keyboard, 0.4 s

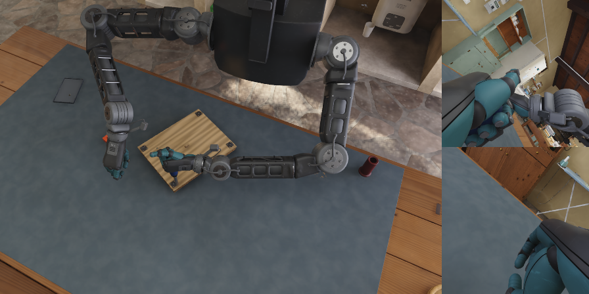R -341 1044 575, 0 100 0, -28 0 -96, 3, tips 17 34 106, 18 60 108, 7 44 74, -10 40 66. L -210 943 619, -69 -6 72, 72 8 69, 0, tips 55 -100 78, 23 -33 64, 5 -30 62, -11 -29 61. Base. Camera 1172, 0 84 54, 100 0 0

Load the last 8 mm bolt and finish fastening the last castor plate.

L> r15
